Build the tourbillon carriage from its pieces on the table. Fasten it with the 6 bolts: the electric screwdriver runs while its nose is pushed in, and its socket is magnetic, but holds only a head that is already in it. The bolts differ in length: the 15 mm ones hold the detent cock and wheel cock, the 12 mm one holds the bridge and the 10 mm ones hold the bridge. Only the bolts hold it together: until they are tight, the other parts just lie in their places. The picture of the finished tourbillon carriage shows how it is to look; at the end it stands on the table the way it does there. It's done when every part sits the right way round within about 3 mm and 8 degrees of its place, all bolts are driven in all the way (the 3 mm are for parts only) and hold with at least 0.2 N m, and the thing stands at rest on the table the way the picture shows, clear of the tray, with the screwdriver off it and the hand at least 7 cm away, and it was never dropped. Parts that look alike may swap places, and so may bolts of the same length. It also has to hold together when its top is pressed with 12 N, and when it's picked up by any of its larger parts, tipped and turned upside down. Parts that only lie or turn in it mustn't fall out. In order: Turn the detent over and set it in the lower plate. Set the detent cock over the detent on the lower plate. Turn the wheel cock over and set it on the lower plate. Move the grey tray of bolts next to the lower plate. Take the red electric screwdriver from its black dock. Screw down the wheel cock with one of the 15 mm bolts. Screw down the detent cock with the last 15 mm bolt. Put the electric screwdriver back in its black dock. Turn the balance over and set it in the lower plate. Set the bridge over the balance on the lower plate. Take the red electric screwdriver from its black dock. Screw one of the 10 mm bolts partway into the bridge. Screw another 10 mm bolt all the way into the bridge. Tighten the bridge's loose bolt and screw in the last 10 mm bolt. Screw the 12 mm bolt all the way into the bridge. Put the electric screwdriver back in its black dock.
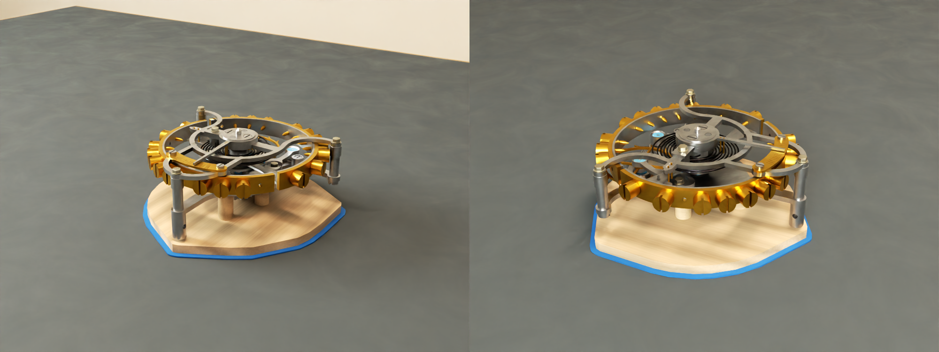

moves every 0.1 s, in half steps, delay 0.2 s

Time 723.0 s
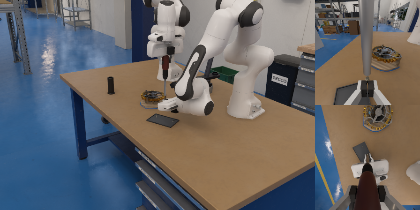C524 R512604615501600500583499556035e505531733 L513653614432518571572500569002e590533590

hold
hold
hold
hold
hold
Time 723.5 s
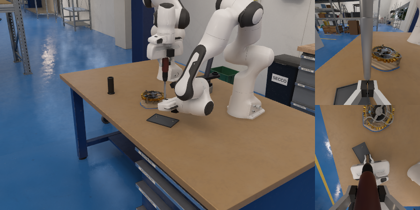C524 R512606615501600500583499556035e505531733 L513653614432518571572500569002e590533590

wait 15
R500502500
R500504500
R500508500
R500508500
R500508500
R500510500
R500512500 L500496500
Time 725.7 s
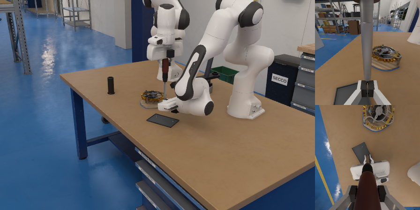C524 R512607615501600500583499556035e505531732 L513654614432518571572500569002e590533589

R500512500
hold
R498510502
hold
R500510500
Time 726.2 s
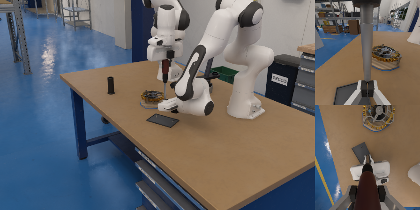C524 R512608615501600500583499556035e505532732 L513654614432518571572500569002e590533589

R500504500
R500502500
hold
hold
hold
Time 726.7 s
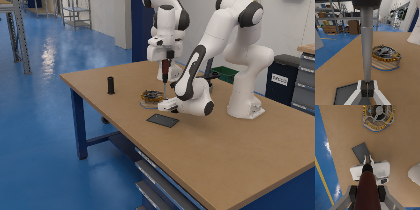C524 R512607615501600500583499556035e505532732 L513653614432518571572500569002e590533589

hold
hold
Re510498500
hold
hold
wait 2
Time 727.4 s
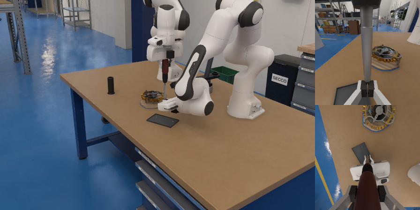C524 R512607615501600500583499556035e506531732 L513653614432518571572500569002e590533589

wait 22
R500502500 L500498500500500500514
R500500500 L500498500500500500512
hold
R500500502 L500500500
hold
hold
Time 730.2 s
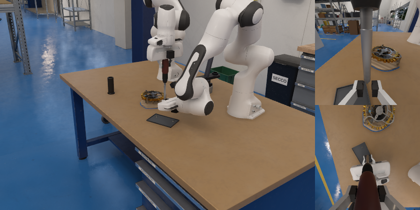C524 R512608615501600500583499556035e506531732 L513653614432518571572500569014e590532590

R500492500
R500484500
R500474498
R500466500
R500468500
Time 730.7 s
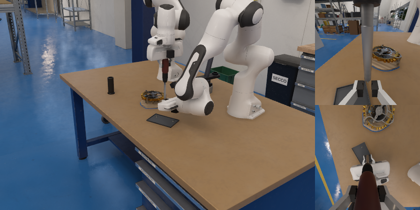C524 R512606615501600500583499556035e506531733 L513653614432518571572500569014e590533590

R500480500
hold
R500500500
hold
Le492498510
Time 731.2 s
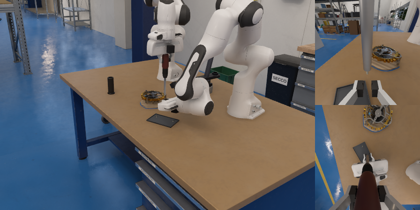C524 R512601615501600500583499556035e507530733 L513653614432518571572500569014e590533590

hold
hold
hold
hold
hold
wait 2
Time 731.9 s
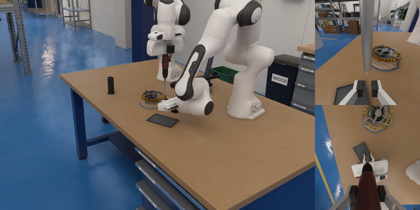C524 R512601615501600500583499556035e507530733 L513653614432518571572500569014e589532591

hold
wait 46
R497498507 L505498495
R492500520 L513498485498500498500
R482502542 L516500477480502494500
R471506569 L509506476452508485500
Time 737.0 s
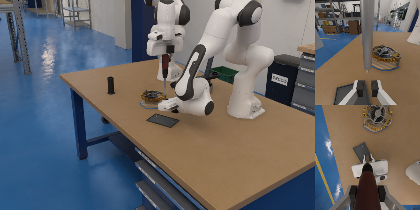C524 R511601616501600500583499556035e507529735 L514653613432519571572500569014e589532591

R463506591 L495512483430514477500
R457506602 L482518493419520469500
R455506603 L474522503416524466500
R455508603 L469520506417530461500
R459508594 L469518506425530462500
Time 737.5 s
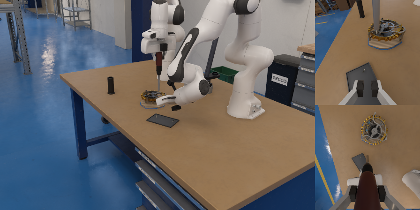C524 R502604639501600499583500556035e512518754 L513657609450568554583520552014e590523609

R466506578 L469514506437526470500e465506548
R472504567 L473514505450524473500e465506552
R474504562 L475514507454524474500e465508560
R469504571 L477522507458524472500
R465506580 L480534510460524471500
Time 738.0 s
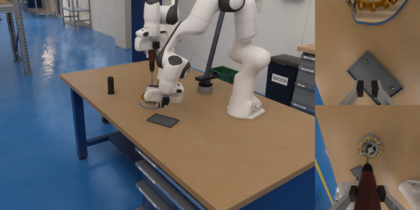C524 R493606659501600500583500556035e521514769 L506661610484597519597512520014e581524622

R468512578 L487538505469518478500
R472522567 L494536503484508491500
R484532542 L500526498
R493536518
R500526500
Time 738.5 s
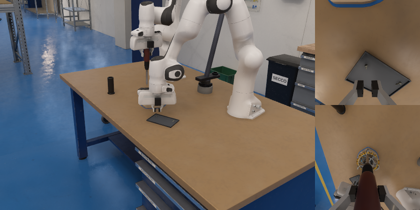C524 R486611677501600499583500556035e528513779 L503670611501600500600499507014e571530630

R502512498
L498500500
hold
hold
hold
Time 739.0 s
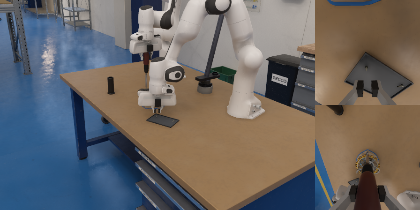C524 R486614677501600500583500556035e526513777 L503670611500600500600500507014e571530630

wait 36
L500504500500502500496
L498514500500504500500
L498522500500504500500
L498524500500504500500
L500520500500504502500
L500516500
